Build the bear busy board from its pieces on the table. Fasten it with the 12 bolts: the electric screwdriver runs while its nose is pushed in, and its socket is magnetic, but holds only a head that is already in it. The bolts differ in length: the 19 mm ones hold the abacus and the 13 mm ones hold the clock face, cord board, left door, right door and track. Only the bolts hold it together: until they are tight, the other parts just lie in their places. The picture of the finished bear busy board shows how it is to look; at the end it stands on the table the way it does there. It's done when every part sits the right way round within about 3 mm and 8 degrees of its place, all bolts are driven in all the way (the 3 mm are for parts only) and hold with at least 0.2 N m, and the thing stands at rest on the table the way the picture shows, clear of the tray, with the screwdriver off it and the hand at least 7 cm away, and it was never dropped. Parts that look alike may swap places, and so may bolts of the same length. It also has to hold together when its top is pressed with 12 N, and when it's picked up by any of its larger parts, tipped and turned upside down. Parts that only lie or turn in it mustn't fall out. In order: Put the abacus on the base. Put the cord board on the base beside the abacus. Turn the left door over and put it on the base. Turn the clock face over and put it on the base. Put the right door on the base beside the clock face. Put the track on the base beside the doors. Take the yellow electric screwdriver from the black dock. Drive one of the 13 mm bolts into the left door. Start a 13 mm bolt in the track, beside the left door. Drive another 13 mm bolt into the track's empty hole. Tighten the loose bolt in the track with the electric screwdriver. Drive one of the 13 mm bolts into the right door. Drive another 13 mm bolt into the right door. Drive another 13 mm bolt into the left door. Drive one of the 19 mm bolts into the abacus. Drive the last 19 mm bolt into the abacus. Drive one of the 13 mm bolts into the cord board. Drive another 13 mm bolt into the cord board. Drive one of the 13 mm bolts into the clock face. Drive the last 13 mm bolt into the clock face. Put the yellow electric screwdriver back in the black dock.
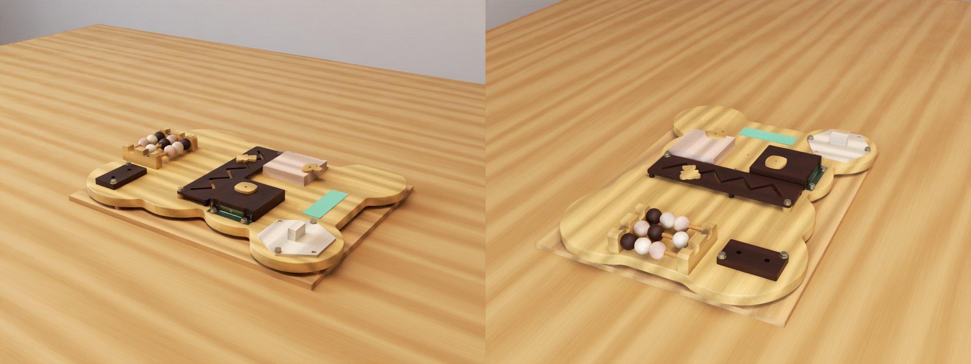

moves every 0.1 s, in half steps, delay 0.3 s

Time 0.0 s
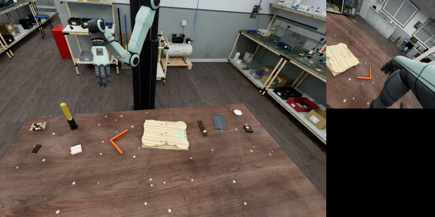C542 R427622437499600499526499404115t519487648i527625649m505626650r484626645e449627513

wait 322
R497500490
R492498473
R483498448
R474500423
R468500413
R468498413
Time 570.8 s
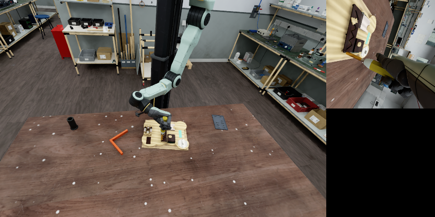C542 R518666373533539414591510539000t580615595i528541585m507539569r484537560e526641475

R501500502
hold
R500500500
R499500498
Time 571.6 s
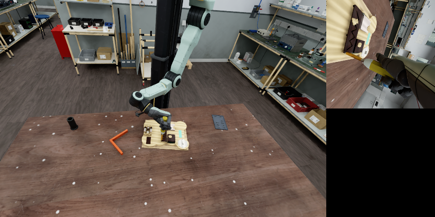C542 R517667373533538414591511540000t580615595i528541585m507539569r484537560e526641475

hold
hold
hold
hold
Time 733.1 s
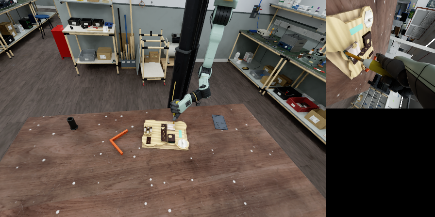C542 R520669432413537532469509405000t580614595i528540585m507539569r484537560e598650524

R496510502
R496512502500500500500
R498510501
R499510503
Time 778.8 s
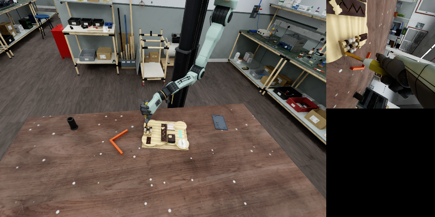C542 R471666418407537508495509401000t580614595i528540585m507538570r484537560e577642511

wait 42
R502494499
R503480501
R505466502500502496500
R522466506501504490500
R541474512502506483500
R565496519503508473500
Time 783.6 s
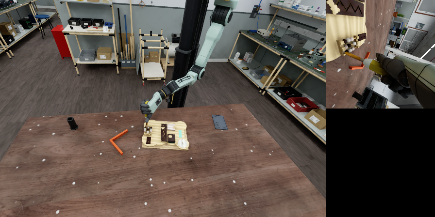C542 R472663418408538508495509401000t580614595i528540585m507538570r484537560e577642510

R582512521505510468500
R588522523505512468500
R588524523506514465500
R586522523506514465500
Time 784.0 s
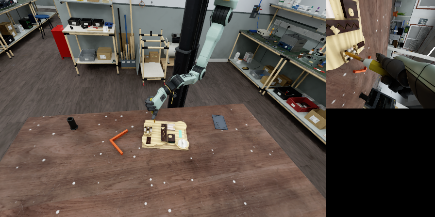C542 R485662422416553514491513401000t580614595i528540585m507538570r484537560e581644512

R585522522506512465500
R586524523505512463500
R586522523505514463500
R583522523508514464500
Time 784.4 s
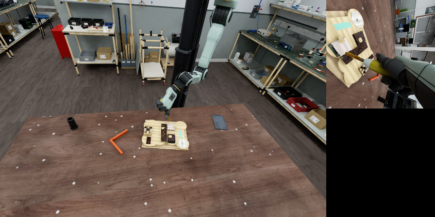C542 R505668428433571523487519403000t580614595i528540585m507538570r484537560e585645514

R581526524508512464500
R582532525505512468500
R584536529504510470500
R586538532503510473500
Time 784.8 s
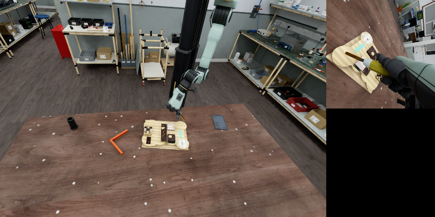C542 R525674433456584531484526405000t580614595i528540585m507538570r484537560e588646515

R586540532502508474500
R584540532503508476500
R580538529503508476500
R580540529503508476500
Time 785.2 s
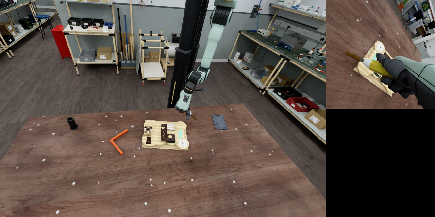C542 R545683440475590535484531406000t580614595i528541585m507538570r484537560e593649522

R578542530503508476500
R581542531503508476500
R577542528501508477500
R562540521501506481500
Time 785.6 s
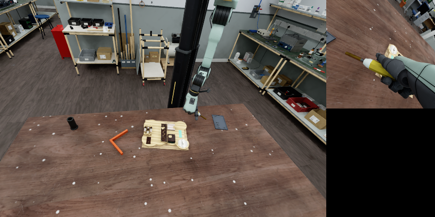C542 R563692447492592538484536408000t580614595i528541585m507538570r484537560e597651530

R544538514501504486500
R523534508
R506530503
R500516500
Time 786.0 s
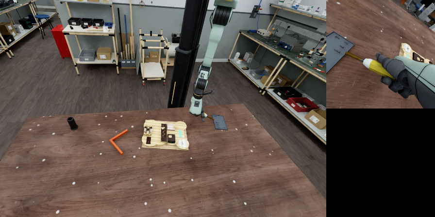C542 R578701451506592539485540409000t580614595i528541585m507538570r484537560e601652537

hold
hold
hold
hold
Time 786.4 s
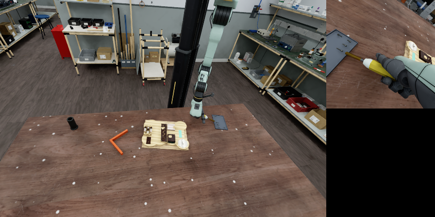C542 R579706452507592539485540409000t580614595i528541585m507538570r484537560e601652538

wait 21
R502498499
R504502495499498498500
R508506493
R510506497499498498500
R509506500
R509506500
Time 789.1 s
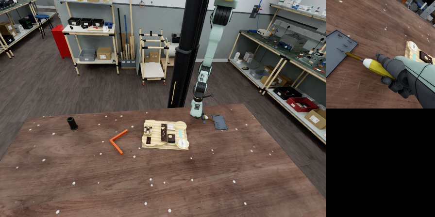C542 R580707451507592539486540409000t580614595i528541585m507538570r484537560e601652537

R509504500
R507502501
R505500502
R505500502
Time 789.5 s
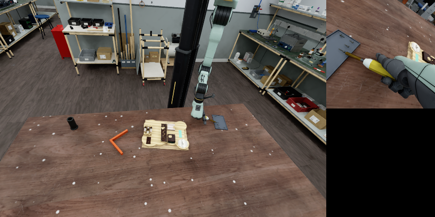C542 R582708451507592539487540409000t580614595i528541585m507538570r484537560e601652538

R506502499
R506502499
R504500500
hold
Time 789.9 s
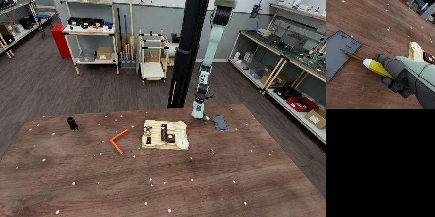C542 R583709451507592539487540409000t580614595i528540585m507538570r484537560e602652538

hold
R500498500
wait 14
R504498498
R507498496
R509498495
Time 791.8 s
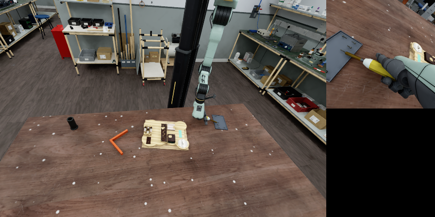C542 R584709451508592539487540409000t580614595i528540585m507538570r484537560e602652538

R511500496498498501500
R514500497
R515500499
R518498499
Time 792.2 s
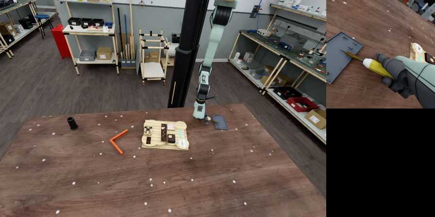C542 R586709450507592539487539409000t580614595i528540585m507538570r484537560e602652538

R521498500
R522498499
R522498499
R520498498
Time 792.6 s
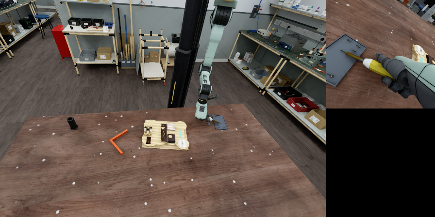C542 R590709450507592538488539409000t580614595i528540585m507538570r484537560e602652539

R515498499
R513498499
R512500500500500500500
R509500500
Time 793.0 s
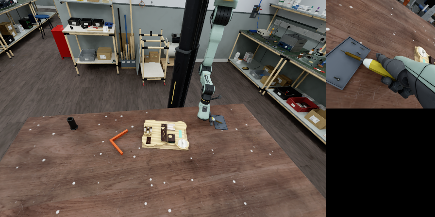C542 R594709449507592538488539409000t580614595i528540585m507538570r484537560e603652539

R506498499
R504498500
R504500500
R503500501
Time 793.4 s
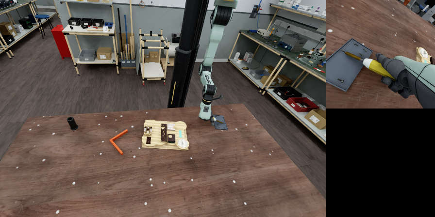C542 R596709449507592539488539409000t580614595i528540585m507538570r484537560e603652539

hold
hold
hold
hold
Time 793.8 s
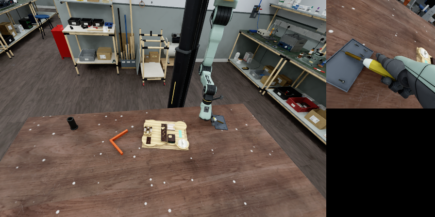C542 R596709449507592539488539409000t580614595i528540585m507538570r484537560e603652539

hold
hold
R502498499
R504496498
R504494498500498500500
hold
R503494501
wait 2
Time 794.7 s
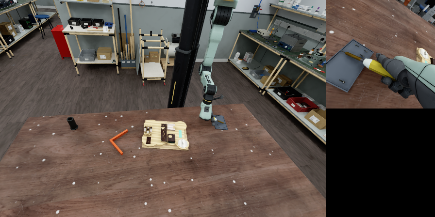C542 R597708449507592539488539409000t580614595i528540585m506538570r484537560e603652539

R502500499
R500504500
R497504499
R497500499
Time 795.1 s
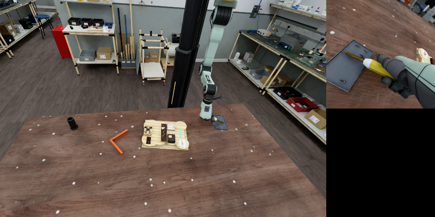C542 R597708449507592539488539409000t580614595i528540585m506538570r484537560e603652539

R495496498
R490492499
R488488500
R489486501
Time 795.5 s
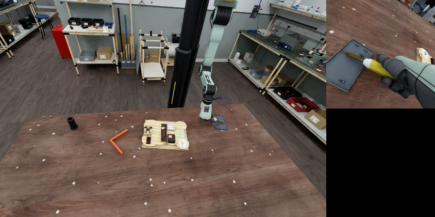C542 R596708449507592539488539409000t580614595i528540585m506538570r484537560e603652539

R489488501
R488490502
R489494501
hold
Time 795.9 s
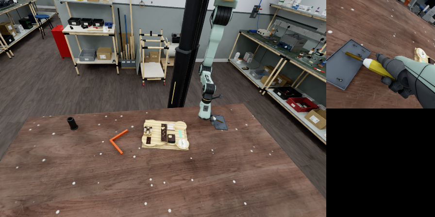C542 R594706449507592539488539409000t580614595i528540585m507538570r484537560e602652538

hold
hold
hold
hold
hold
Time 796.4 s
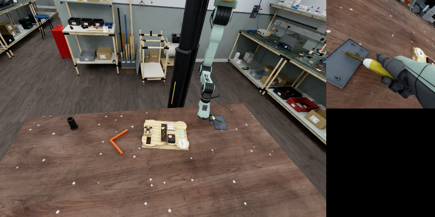C542 R592705449507592539488539409000t580614595i528540585m507538570r484537560e602652538

hold
hold
hold
hold
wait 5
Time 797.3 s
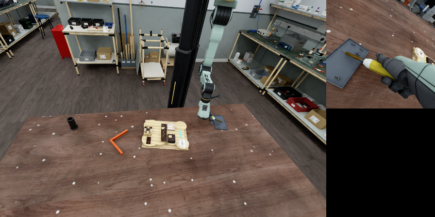C542 R592705449507592539488540409000t580614595i528540585m507538570r484537560e602652538

hold
hold
hold
hold
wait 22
